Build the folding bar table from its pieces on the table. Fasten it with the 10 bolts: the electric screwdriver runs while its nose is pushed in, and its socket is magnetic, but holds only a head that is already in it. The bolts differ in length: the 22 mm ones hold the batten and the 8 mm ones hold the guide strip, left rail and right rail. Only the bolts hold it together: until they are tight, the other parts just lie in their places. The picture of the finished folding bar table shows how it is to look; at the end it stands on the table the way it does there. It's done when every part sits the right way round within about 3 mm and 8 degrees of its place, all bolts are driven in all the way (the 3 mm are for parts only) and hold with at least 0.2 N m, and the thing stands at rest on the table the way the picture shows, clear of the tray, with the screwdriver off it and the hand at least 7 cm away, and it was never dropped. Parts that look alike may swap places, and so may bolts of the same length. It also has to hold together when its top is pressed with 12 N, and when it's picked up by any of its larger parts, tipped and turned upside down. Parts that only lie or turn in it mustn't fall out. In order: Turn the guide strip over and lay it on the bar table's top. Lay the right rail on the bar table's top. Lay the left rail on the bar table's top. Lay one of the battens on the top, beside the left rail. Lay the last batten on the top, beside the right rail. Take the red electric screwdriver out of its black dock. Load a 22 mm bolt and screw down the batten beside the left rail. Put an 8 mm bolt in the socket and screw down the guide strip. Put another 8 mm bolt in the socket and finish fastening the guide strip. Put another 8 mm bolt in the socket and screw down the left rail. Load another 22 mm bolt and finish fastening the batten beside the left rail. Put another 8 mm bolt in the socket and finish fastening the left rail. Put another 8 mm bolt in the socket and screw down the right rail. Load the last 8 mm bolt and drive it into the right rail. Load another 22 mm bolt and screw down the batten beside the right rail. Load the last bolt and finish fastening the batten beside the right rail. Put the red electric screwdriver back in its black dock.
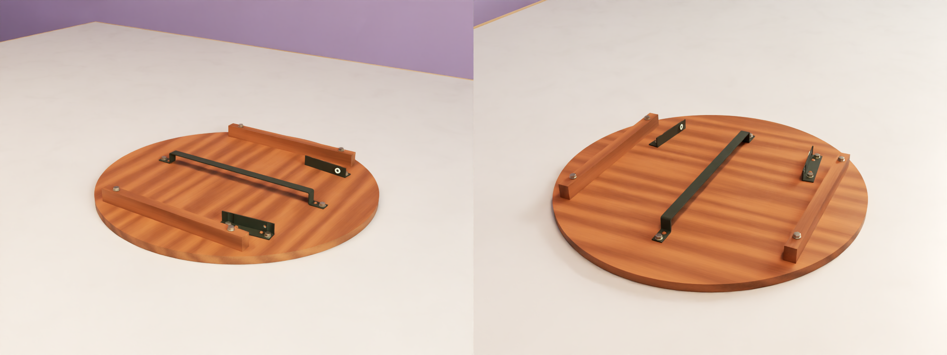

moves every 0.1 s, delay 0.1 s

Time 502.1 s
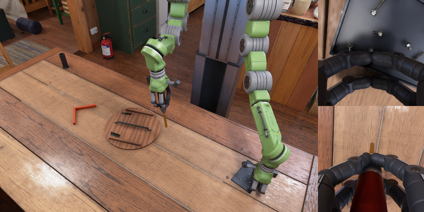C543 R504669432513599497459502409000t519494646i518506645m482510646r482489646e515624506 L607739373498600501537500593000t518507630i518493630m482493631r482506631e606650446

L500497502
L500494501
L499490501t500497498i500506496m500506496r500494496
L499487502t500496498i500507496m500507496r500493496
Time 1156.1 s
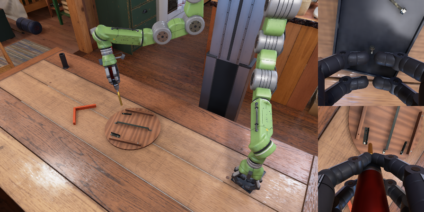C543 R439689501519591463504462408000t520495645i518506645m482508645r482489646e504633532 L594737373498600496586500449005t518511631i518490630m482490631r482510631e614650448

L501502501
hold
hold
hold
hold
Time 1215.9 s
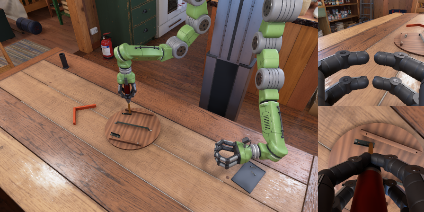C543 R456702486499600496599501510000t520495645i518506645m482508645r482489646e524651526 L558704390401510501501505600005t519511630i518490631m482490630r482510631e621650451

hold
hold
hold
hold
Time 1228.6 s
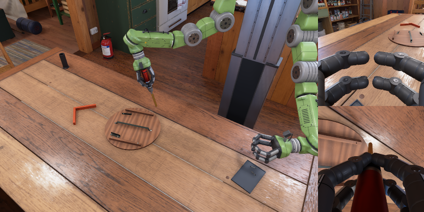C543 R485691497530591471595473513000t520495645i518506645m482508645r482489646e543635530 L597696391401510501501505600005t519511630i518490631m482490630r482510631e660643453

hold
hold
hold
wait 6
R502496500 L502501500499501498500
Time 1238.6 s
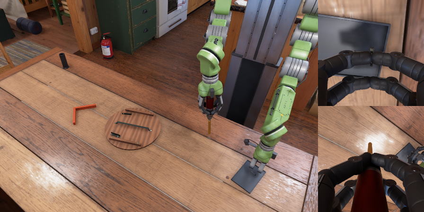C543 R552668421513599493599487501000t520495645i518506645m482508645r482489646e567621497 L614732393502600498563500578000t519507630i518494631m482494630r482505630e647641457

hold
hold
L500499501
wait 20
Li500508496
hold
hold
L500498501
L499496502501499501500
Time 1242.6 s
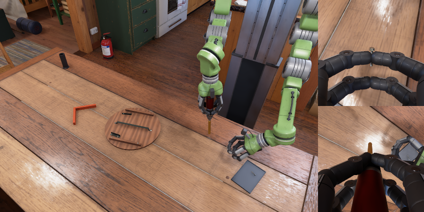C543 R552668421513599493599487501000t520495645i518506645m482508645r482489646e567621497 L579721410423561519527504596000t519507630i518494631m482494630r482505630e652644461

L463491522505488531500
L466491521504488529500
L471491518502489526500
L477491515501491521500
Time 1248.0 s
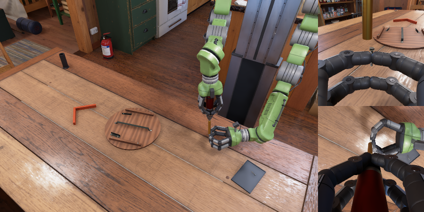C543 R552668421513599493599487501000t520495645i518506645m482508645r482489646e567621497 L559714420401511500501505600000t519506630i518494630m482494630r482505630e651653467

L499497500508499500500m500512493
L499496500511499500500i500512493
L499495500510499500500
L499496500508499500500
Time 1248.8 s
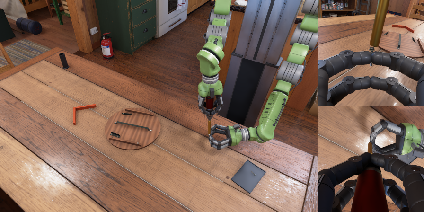C543 R552668421513599493599487501000t520495645i518506645m482508645r482489646e567621497 L558712419401511500499488599000t519506630i518494631m482494630r482505630e651653467

L500497501
hold
hold
L500498502
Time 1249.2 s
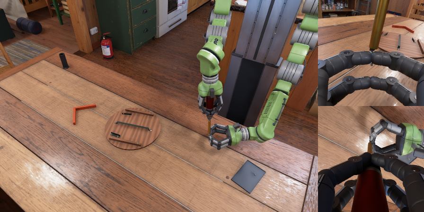C543 R552668421513599493599487501000t520495645i518506645m482508645r482489646e567621497 L558711419401511501499488599000t519506630i518494631m482494630r482505630e652652468

hold
hold
L500498502
hold
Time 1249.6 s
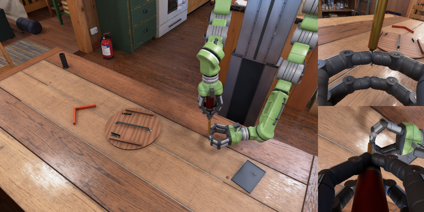C543 R552668421513599493599487501000t520495645i518506645m482508645r482489646e567621497 L558711420401511501499488599000t519506630i518494631m482494630r482505630e652652468

L500499502
hold
L501499502
L501499502498500500500
L500499500495500500500
L500498499492501500500
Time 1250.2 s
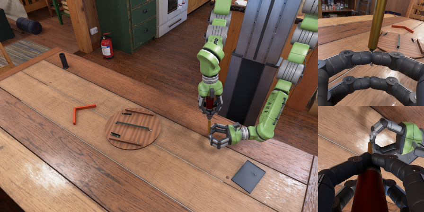C543 R552668421513599493599487501000t520495645i518506645m482508645r482489646e567621497 L558711420401511500499489599000t519506630i518494631m482494630r482505630e652652469

L500498498489502500500
L500498497489501500500
L500498498492501500500
hold
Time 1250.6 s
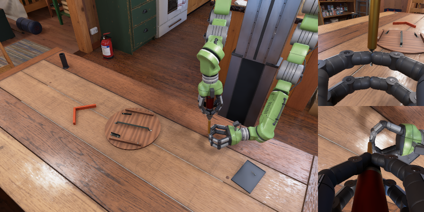C543 R552668421513599493599487501000t520495645i518506645m482508645r482489646e567621497 L558711419401511500501502600000t519506630i518494631m482494630r482505630e652653468

L500498500
hold
hold
L501498501
hold
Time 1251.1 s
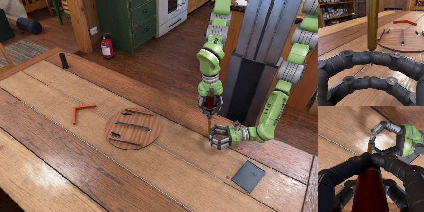C543 R552668421513599493599487501000t520495645i518506645m482508645r482489646e567621497 L558711419401511501501505600000t519506630i518494631m482494630r482505630e652653468

hold
hold
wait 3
R500499501499494501500
R500499501498481501500
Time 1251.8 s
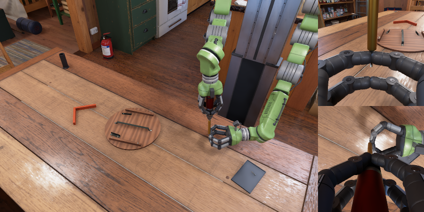C543 R552668421513599493599487502000t520495645i518507645m482508645r482489646e567621497 L558711419401511501501505600000t519506630i518494631m482494630r482505630e652653468

R501499502496470502500
R501500502495464502500
R500500502496465502500
R500499501497473502500
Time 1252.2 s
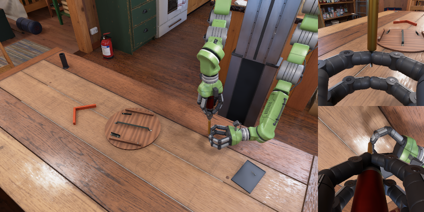C543 R552668420514599493592490538000t520495645i518507645m482508645r482489646e567623497 L558710418401511501501505600000t519506630i518494631m482494630r482505630e652653468

R500498501498490501500
R501498501501514499500
R501498501504534498500
R501498501506546498500
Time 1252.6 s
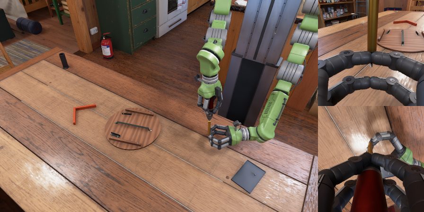C543 R552669420514599493586492551000t520495645i518507645m482508645r482489646e567624496 L558710418401511501501505600000t519506631i518494631m482494630r482505630e652653468

R500498501506551498500
R500498501506552497500
R500498501506549497500
R500498501506545498500
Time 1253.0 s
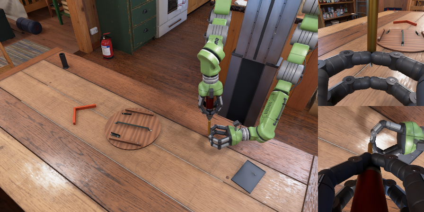C543 R552668421512599493596486475000t520495645i518507645m482508645r482489646e567619497 L558710419401511501501505600000t519506630i518494631m482494630r482505630e652653468

R501499500504531498500 Li500512491
R501499501501508499500e499502498 L500500501i500511493r500488493
R500499501498486501500 Le498499498
R500498502496471502500 L500499501
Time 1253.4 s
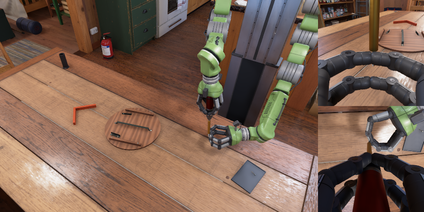C543 R553669421512599493584486447000t520495645i518507645m482508645r482489646e567619497 L558711419401511501501505600000t519505629i518496630m482494630r482505630e652653468

R501497501495464502500
R501499502495463501500
R501498502496471501500
R500498501498485501500
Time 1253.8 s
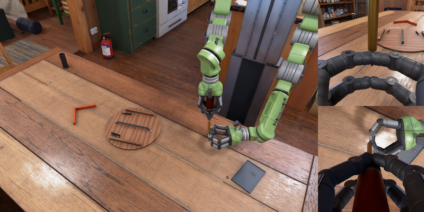C543 R552669421513599493598486488000t520495645i518507645m482508645r482489646e567620497 L558711419401511501501505600000t519505629i518496630m482494630r482505630e652653468

hold
hold
hold
hold
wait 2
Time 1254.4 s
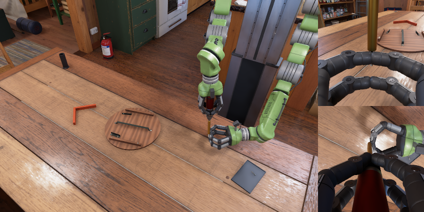C543 R552668421513599493599487501000t520495645i518507645m482508645r482489646e567621497 L558711418401511501501505600000t519505630i518496630m482494630r482505630e652653468

Lt500494496m500512493
Lt500495497i500508495m500510495r500491495
Lt500496498i500507496m500508496r500492496
Lt500497498i500506496m500507496r500493496
Lt500497499i500505497m500506497r500494497
L500500501
L500501501t500498499i500504497
L501502501m500505497r500495497
L501504501i500504497
L501506501
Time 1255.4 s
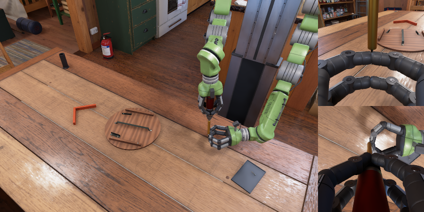C543 R552668421513599493599487501000t520495645i518507645m482508645r482489646e567621497 L558711419401511501501505600000t519505630i518496630m482494630r482505631e651653467

L501507500
L502508501
L502508500i500504498m500505498
L502508501
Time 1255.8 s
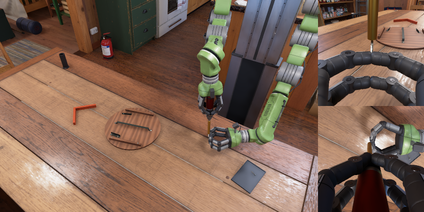C543 R552668421513599493599487501000t520495645i518507645m482508645r482489646e567621497 L558714418401511501501505600000t519505630i518496630m482494630r482505631e650653465

L501505500
hold
hold
hold
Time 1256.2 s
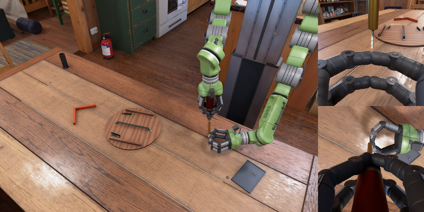C543 R552668421513599493599487501000t520495645i518507645m482508645r482489646e567621497 L559717418401511501501505600000t519505630i518496630m482494631r482505631e649654464

hold
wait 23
R499499503 L501500501499501500500t500499500i500503498m500504498r500496498
R496499505 L502500500496502500500t500502500i500499499m500501499r500500499
R490500509 L504500498491504500500t500505501i500495500m500497500r500504500
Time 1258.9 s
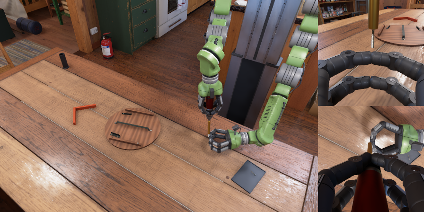C543 R552669421513599493599487501000t520495645i518507645m482508645r482489646e567621497 L559717418401511502503507600000t519505630i518495631m482493631r482506631e649654463

R484502513500500501500 L507499497485507499500t500505501i500494500m500496500r500505500
R478503518 L509499495479511498500
R472503522501500501500 L511500494474514498500r500502500
R467504524501500501500 L512500492470516498500
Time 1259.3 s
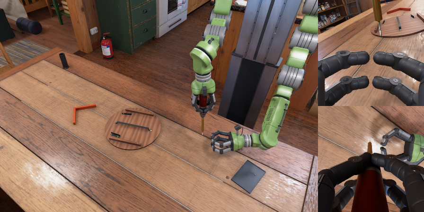C543 R543670428512599493599488501000t520495645i518507645m482508645r482489646e565623501 L562717416402515512516534592005t519510631i518489631m482490631r482510631e649653458

R465505525501500502500 L514500492468517498500
R465506526 L514499491468518498500
R465505526501500502500 L514500491468518498500
R465505526 L514499491468519499500
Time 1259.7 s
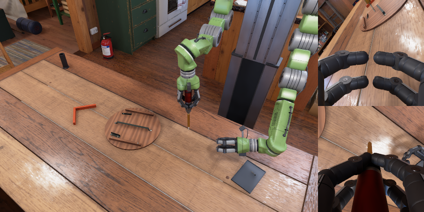C543 R528673438510599494599490501000t520495645i518507645m482508645r482489646e561625506 L568718412407526526537570561005t519510631i518489631m482490631r482511631e649652452

R465505526e489509507 L514500492468519499500
R466505527501500502500 L513499492469520499500e498493487
R466505526 L513500492470521499500
R466503525500500502500 L513498491470522500500
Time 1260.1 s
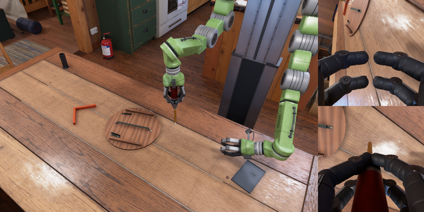C543 R515675447509600495600491501000t520495645i518507645m482508645r482489646e558627509 L573718409415539535547586519005t519510631i518489631m482490631r482511631e649651450

R465506526501500502500 L514501493470522499500
R465504526 L514498491471522499500
R466505527501500502500 L514499492472523499500
R466505527 L514499492472525499500
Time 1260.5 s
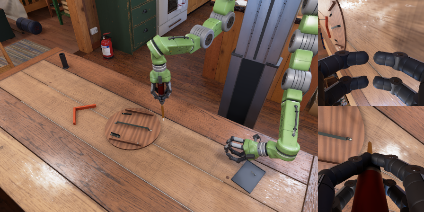C543 R500678457507600496600493501000t520495645i518507645m482508645r482489646e553628511 L579719405427556540546583467005t519510631i518489631m482490631r482511631e648649447

R467505527500500502500 L514499492473525498500
R467505526500500502500 L514499492474525498500
R467505526501500502500 L514500492474526497500
R467505526501500502500 L515500492475528496500
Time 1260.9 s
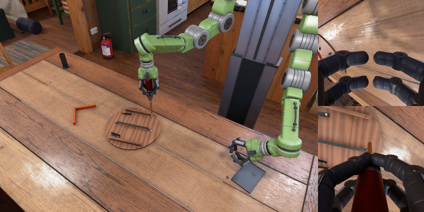C543 R486681468505600496600495501000t520495645i518507645m482508645r482489646e547630514 L585719402443573538527561425005t519510631i518489631m482490631r482511631e648649447

R467504526 L515500492476528496500
R467504526500500502500 L515500492477528495500
R466503526501500503500 L515501493478528494500
R467504525 L515500493479529492500
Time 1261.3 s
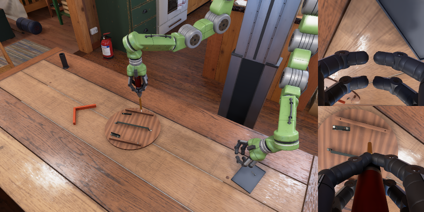C543 R469684480503600498600497501000t520495645i518507645m482508645r482489646e537630516 L592720397464589528490526404005t519510631i518489631m482490631r482511631e646650450

R467504524 L516500493480530491500
R470506522500500502500 L516500492482530490500
R475507519500500503500 L516501492483529489500
R482507515 L514501493485526490500
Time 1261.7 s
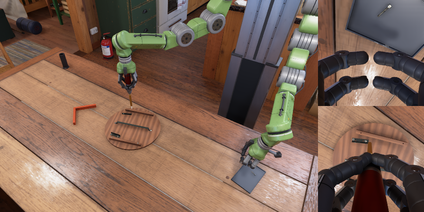C543 R458687488502600498600498501000t520495645i518507645m482508645r482489646e530628517 L597720394483597515457507410005t519510631i518489631m482490631r482511631e646651452

R489506510 L512500495488522491500
R495505506 L510500496491516493500
R499504502 L508500497494511495500
L505500498496506497500
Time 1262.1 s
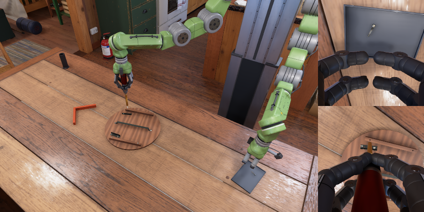C543 R452690492501600498600499501000t520495645i518507645m482508645r482489646e526629519 L602721392498600501432500427005t519510631i518489631m482490631r482511631e645652456

L502500499498503498500
R502498500
hold
hold
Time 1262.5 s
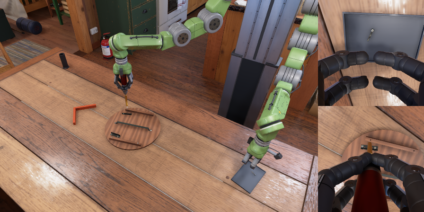C543 R452691492501600498600499501000t520495645i518507645m482508645r482489646e526629518 L602721392500600499430500429005t519510631i518489631m482490631r482511631e645652457

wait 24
R502498501
R502498502
R502498503
R503499502
R503500502
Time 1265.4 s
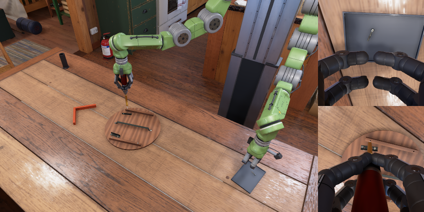C543 R453691492501600498600499501000t520495645i518507645m482508645r482489646e527629519 L602721392500600499430500429005t519510631i518489631m482490631r482511631e645652457

R502501501
hold
hold
R502498500500500500500
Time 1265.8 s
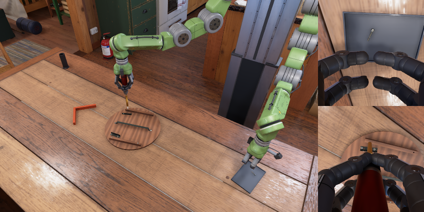C543 R453692493501600498600499501000t520495645i518507645m482508645r482489646e527630519 L602721392500600499430500429005t519510631i518489631m482490631r482511631e645652457

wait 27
R501499500
R501501501
R501501501
hold
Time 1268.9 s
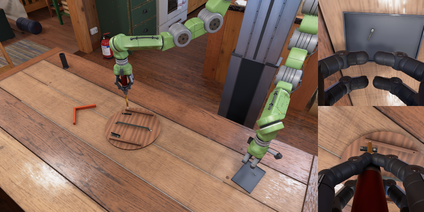C543 R453692493501600498600499501000t520495645i518507645m482508645r482489646e527630519 L602721392500600499430500429005t519510631i518489631m482490631r482511631e645652457

R502498500
hold
hold
hold
hold
